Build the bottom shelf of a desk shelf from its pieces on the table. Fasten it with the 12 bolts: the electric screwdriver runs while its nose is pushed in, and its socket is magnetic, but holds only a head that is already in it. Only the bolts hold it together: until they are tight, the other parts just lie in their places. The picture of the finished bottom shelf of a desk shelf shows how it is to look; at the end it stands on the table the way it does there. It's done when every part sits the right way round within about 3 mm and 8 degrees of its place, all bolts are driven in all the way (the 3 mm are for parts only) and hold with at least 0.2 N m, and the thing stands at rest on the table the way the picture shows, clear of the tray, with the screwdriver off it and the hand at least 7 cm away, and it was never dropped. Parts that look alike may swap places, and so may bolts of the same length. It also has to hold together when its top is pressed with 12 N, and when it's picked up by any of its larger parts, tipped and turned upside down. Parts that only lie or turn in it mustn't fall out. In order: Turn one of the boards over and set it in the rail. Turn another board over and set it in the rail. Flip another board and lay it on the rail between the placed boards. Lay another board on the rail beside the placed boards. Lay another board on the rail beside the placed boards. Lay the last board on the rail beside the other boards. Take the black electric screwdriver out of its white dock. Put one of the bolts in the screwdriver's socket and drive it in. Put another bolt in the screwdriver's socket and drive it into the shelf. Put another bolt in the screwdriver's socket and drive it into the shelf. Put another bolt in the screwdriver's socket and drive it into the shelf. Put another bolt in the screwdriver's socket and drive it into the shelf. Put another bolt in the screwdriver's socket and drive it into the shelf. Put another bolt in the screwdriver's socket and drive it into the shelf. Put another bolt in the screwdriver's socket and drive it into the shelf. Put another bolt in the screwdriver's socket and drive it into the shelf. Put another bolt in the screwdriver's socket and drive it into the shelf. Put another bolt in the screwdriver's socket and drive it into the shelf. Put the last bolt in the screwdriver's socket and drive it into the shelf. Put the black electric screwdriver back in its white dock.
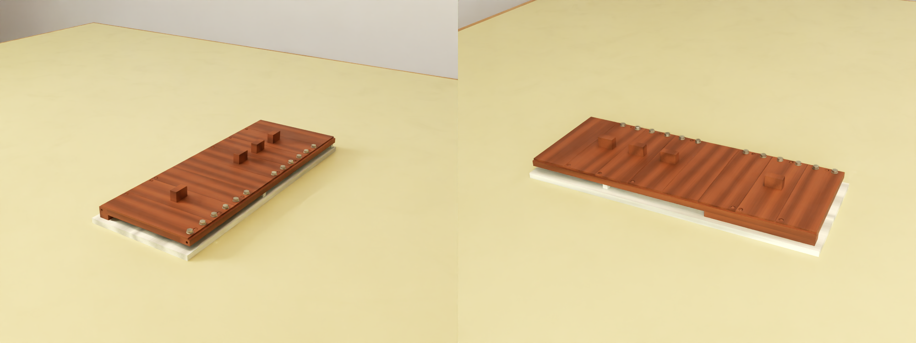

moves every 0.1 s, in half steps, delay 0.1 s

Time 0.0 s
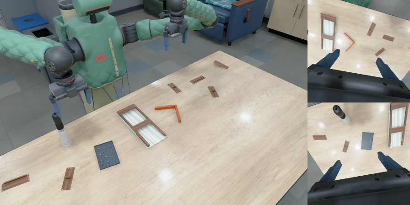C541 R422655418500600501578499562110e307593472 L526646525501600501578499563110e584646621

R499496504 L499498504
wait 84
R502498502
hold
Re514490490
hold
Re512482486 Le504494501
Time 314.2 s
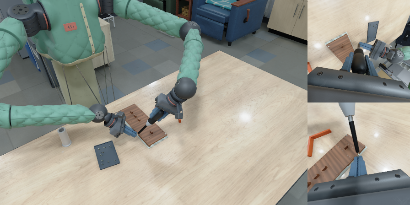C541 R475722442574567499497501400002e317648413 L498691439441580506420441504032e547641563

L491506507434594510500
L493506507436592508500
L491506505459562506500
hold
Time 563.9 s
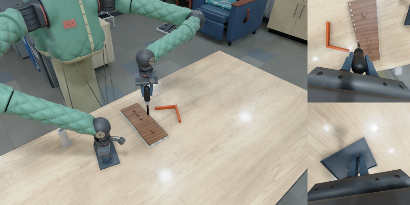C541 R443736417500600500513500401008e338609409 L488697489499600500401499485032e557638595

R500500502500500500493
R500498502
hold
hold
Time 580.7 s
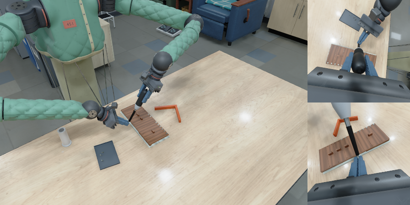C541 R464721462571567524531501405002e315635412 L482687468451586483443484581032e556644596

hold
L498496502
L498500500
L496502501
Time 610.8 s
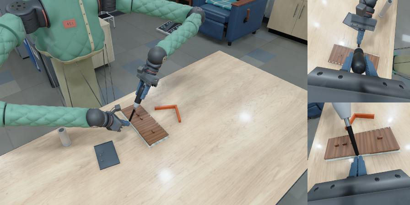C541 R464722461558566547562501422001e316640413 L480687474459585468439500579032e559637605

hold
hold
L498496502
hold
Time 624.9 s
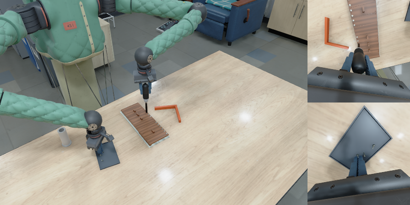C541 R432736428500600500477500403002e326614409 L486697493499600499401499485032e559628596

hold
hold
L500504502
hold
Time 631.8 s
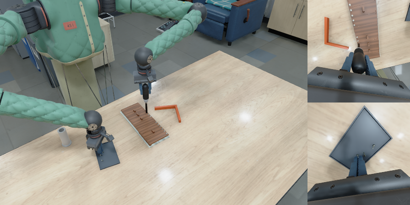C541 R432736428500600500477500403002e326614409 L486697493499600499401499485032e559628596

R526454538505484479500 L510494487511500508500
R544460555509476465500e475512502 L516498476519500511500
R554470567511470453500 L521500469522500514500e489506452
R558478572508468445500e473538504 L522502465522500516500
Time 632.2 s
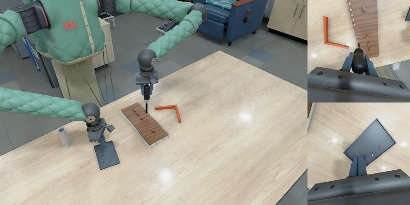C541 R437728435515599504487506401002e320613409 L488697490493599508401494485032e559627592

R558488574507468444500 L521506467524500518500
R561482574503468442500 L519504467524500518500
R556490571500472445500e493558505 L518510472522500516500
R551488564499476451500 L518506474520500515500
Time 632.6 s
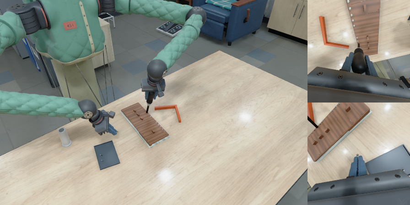C541 R449724448545588515511511401002e314621410 L493698484482595525402486483032e556630583

R544486557498482459500 L516508478516500513500
R535490550499488469500 L513504484515500510500
R527492536498494484500 L507492493
R518494525499496494500 L504482501
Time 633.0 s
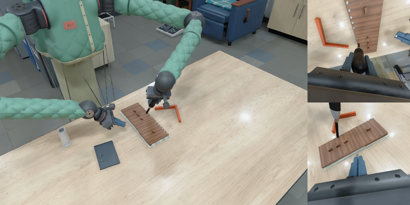C541 R459722460568570523529503404002e312633412 L496701478472588539404478481032e553633575

R510496516 L502474500
R501498508500500498500e517496496 L502476500
hold
L500496502502500500500
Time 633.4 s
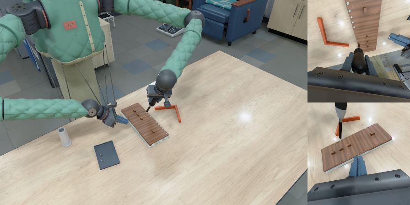C541 R463721464571566524532501405002e314636412 L497697477471587540405478480032e553631574

R500498502 L500496502
hold
hold
hold
hold
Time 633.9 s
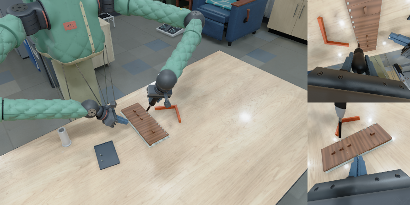C541 R462721464571566524531501405002e314636412 L497697477471587541405478480032e553631574

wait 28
L500494502500498500500
L500478500498492498500
L498458498496484497500
L492448497493466495500
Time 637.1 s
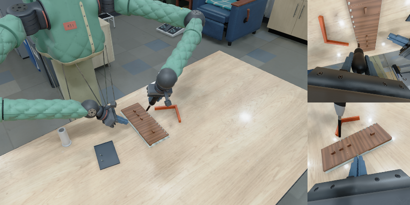C541 R462721464571566524531501405002e314636412 L497694476471587539405479476032e553631575

L486450498489448492500
L482454497487438494500
L481462495488436498500e512492542
L477470492490438502500
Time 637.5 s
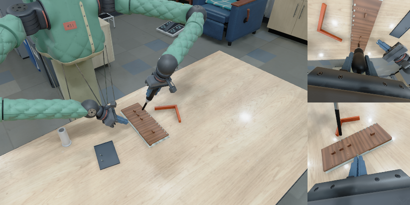C541 R462721464571566524531501405002e314636412 L494686475465591522417480448032e556627583

L475474492491436505500
L471484493493436509500
L469488491494440513500
L467500489496454514500
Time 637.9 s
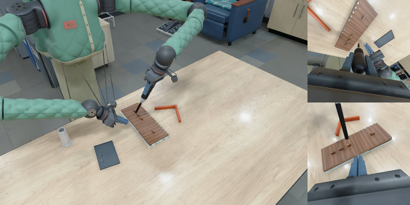C541 R462721464571566524531501405002e314635412 L489681474457590497449474418032e559627593

L468512487497470510500
L476518488
L483518493500496502500e497512481
L490510498
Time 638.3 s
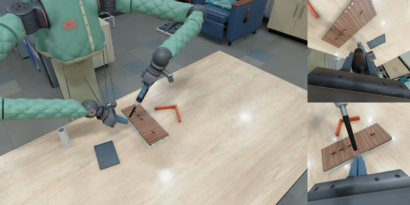C541 R462721464571566524531501405002e314635412 L483684471454587484473469409032e559630595

L496500501
hold
hold
hold
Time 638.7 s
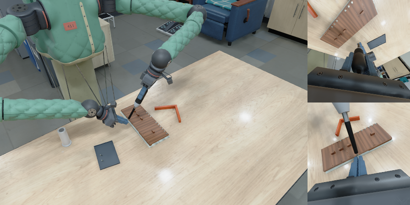C541 R462721464571566524531501405002e314636412 L482685470453587484473469409032e559630595

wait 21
L500496502
L500498500
L498502500
L496504499
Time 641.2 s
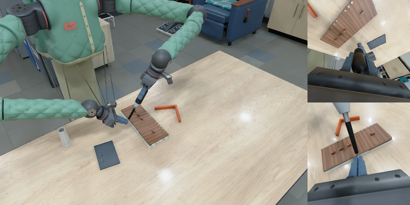C541 R462721464571566524531501405002e314636412 L482685470453587484473469409032e559631594

L496502501
L496502501
L498500502496504499500
R499496504 L497498504479536493500
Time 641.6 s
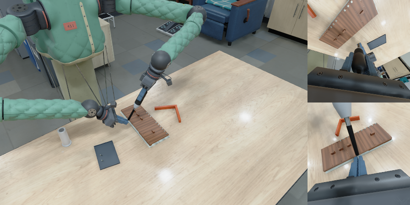C541 R462722464571566524531501405002e314636412 L481687470453587484473469409032e559631594

L497498506458574485500
L497500506448592484500
L497498504448594484500e494520497
L499496504448594482500
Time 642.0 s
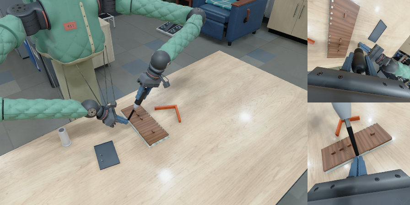C541 R462721464571566524531501405002e314636412 L481687470453586483429451449032e558635595

L499496504450592482500
L499500504448594482500
L500498502448596482500
L500496502450594482500e495518491
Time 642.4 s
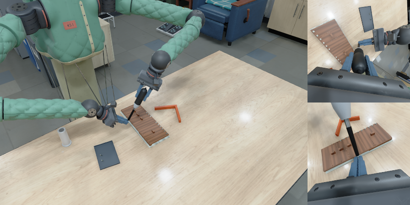C541 R462721464571566524531501405002e314636412 L481687470452586483414457526032e558638596

L500496502450592482500
L500496502459574488500
L500496502481534495500
hold
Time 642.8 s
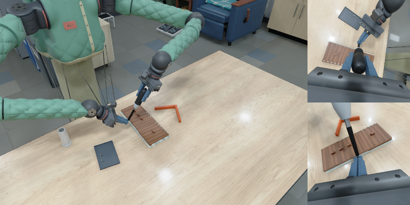C541 R462721464571566524531501405002e314636412 L481687471451586484440481578032e557642597

hold
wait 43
R499498504500500500515
R499498504500500500507
hold
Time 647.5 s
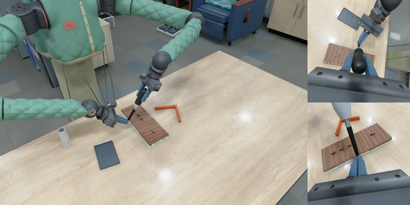C541 R462721464571566524531501405002e314636412 L481687471451586484443483580032e557642597

R500498502
hold
hold
R498500502 L501494504
R487508492498498502500 L508484511
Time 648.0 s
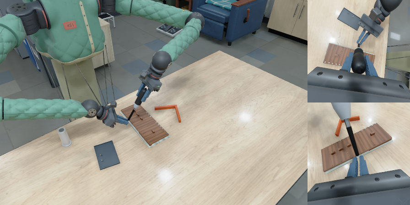C541 R463721464571566524531501405008e314636412 L481687471451586483443483580032e557642597

R478516483492494501500 L515474521502496498500
R474514474478480501500 L515474533513480492500
R473510467463466502500e547408483 L510478542524464486500e510460503
R477502468455458505500 L503484545529454484500
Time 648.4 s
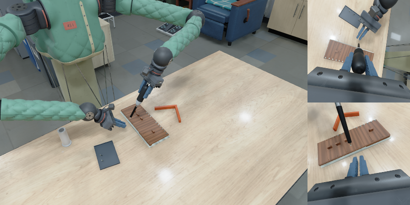C541 R459725460569568524538494408008e313631411 L483684475454588484437481576032e558638600

R480500471454454507500e554416490 L501490545529450482500
R482498473456454507500e535450495 L499494544527448480500
R482502475459452506500e518480499 L496498542523448479500
R482500473461450506500e510496500 L492502541521446479500
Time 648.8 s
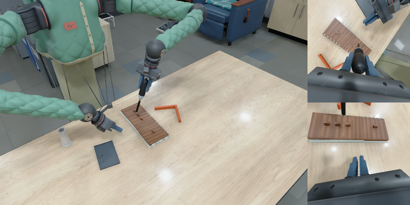C541 R454725453559578521565469431008e319615409 L484682484472595490413479544032e560629600

R482498473460450508500e508500499 L492504541519446479500e499488480
R480502475462448508500e512500498 L491514543517446478500
R482496475464448509500 L494516540514450478500
R484492473468448509500e523482497 L499520532506464485500
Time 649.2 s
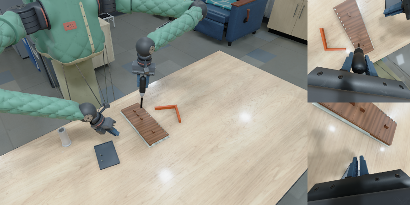C541 R450726447548586517586458471008e319614409 L483685492491600497400491503032e560626598

R482498473468444511500e518498499 L502530527503480490500
R482500473472446512500 L502526516
R482502475474446512500 L499524508
R486496474474444510500e525492498 L500508500
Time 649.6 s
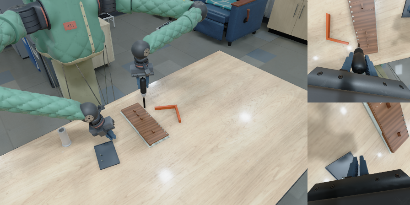C541 R446726441534593514592464517008e321611409 L483691497500600499401499485032e560627598

R484500473476442512500e516510498 Le499506494
R480500473478442513500
R480502473482440513500
R484494471484440514500
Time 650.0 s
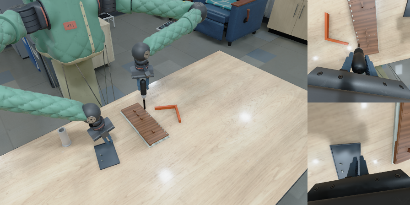C541 R443727435521597509577478559008e324609409 L483694497499600500401499485032e560628598

R482502473483440516500
R484502473485442516500e527512498
R482504471487444516500
R478514470492452515500
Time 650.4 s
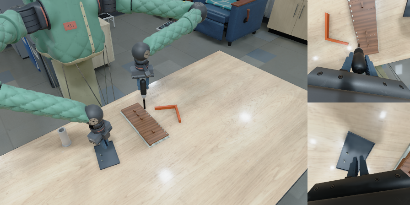C541 R439727428507600504545493589008e327607409 L484693497499600499401499485032e560627598

R480522473494464511500
R487522482497482506500
R495518493
R500510500
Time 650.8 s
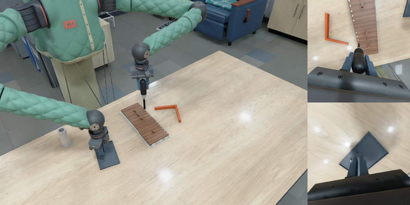C541 R435732422499600501520499598008e330608409 L483693497499600499401499485032e560627598

hold
hold
hold
R498498502500498500500
hold
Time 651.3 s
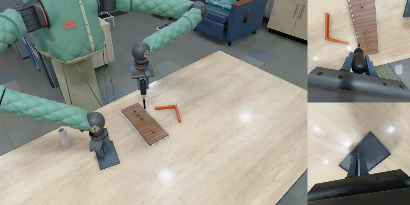C541 R435733422499600501520500598008e330609408 L483693497499600499401499485032e560627598

hold
hold
hold
hold
hold
R500496502
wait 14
L500498502
L500500500
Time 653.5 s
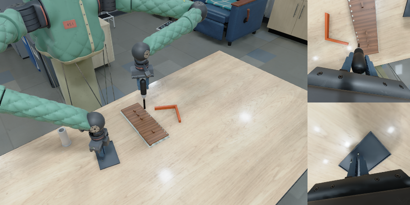C541 R435733422499600501519500598008e330609408 L483693497499600499401499485032e560627598

L498502500
L498502502
L500502502
L500502502
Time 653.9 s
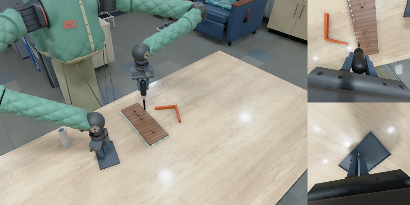C541 R435733422499600501519500598008e330609408 L483694497499600499401499485032e559627597

hold
hold
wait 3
L500498502
L500500502
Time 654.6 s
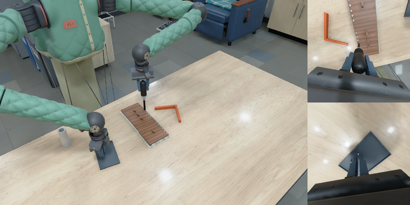C541 R435733422499600501519500598008e330609408 L483695497499600499401499485032e559628598

L500502502
hold
hold
hold
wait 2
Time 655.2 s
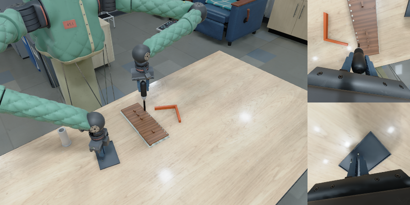C541 R435733422499600501519500598008e330609408 L484695497499600499401499485032e559628598

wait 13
R499498504
R499502504498496500500 L500500502
R501504504498494500500 L500502502
R501504504 L499504504
R500504502 L499506504
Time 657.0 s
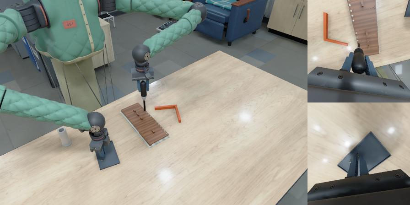C541 R436734423499600500517500599008e331609408 L484696497499600499401499485032e559628598

R498504502 L499508504
R498504502 L498508502
R500504500
R500502500
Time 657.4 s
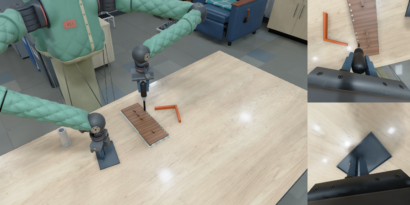C541 R435736423499600500517500599008e331610408 L483696497499600499401499485032e559629598

R500502502
hold
R498500502 L500504502
R498500502500500500493 L500506502
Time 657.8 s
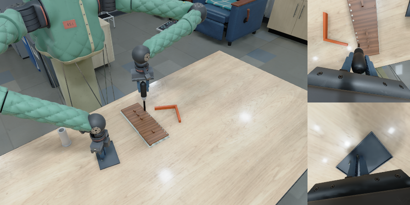C541 R436736423499600500517500599008e332611408 L483696497500600499401499485032e559629597

hold
hold
hold
hold
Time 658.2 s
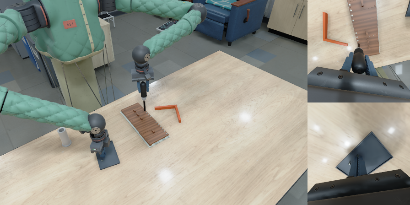C541 R436736423499600500517500599002e332611408 L483697497499600499401499485032e559629597

hold
hold
hold
L500506502
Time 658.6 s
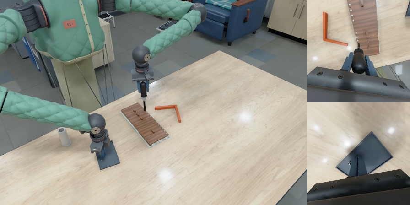C541 R436736423499600500517500599002e332611408 L483697497499600499401499485032e559629597

hold
hold
hold
hold
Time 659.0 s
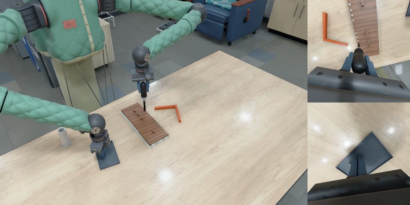C541 R436736423499600500517500599002e332611408 L484697497499600499401499485032e559629597

hold
hold
hold
L499506504
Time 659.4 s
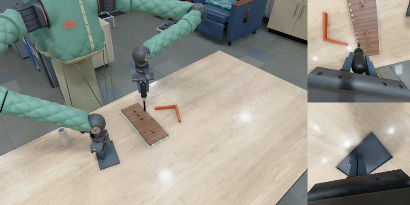C541 R436736423499600500517500599002e332611408 L484697497499600499401499485032e559629597

hold
hold
L500504502
hold
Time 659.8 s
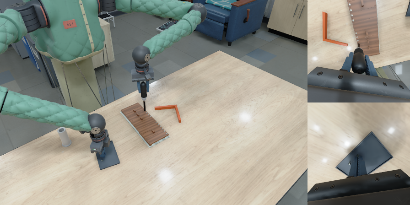C541 R436736423499600500517500599002e331611408 L484697497499600499401499485032e559629598

hold
hold
hold
hold
hold
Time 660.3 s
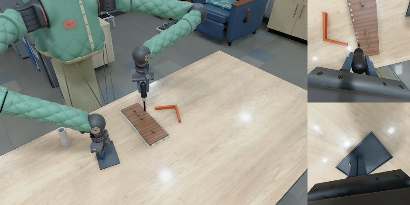C541 R436736423499600500517500599002e332611408 L484697497499600499401499485032e559629598

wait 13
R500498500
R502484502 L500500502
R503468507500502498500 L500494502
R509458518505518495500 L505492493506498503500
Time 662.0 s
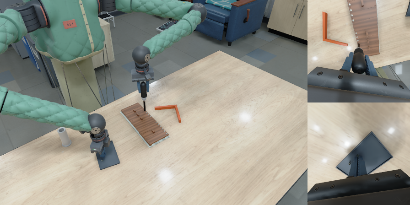C541 R436736423499600500517500599002e331611408 L484697497499600499401499485032e559629598

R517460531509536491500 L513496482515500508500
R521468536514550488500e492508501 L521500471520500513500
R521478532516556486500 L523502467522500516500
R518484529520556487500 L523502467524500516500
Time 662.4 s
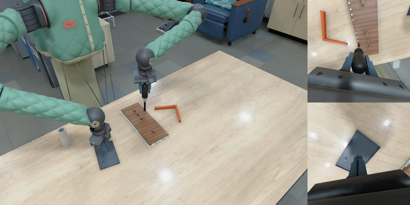C541 R439728428505600506539493592002e328609409 L486697493492599510401494485032e558628593

R516490531522554489500 L521506469524500518500
R517488531522554491500e492522501 L519506470522500516500
R517490531523554493500 L518506474522500516500
R517490533525554494500 L517508478520500513500
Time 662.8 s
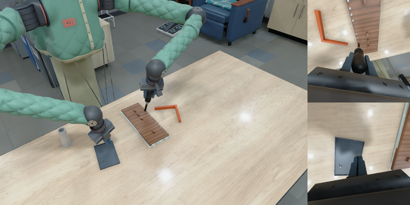C541 R443726434518597516571476566002e323613409 L491698486480594529403484483032e556630584

R517492535527554494500 L513508480518498513500
R517492537529554496500e496526501 L508500487511500508500
R517494535531550497500 L505488497504500503500
R517492537533550499500 L502478500
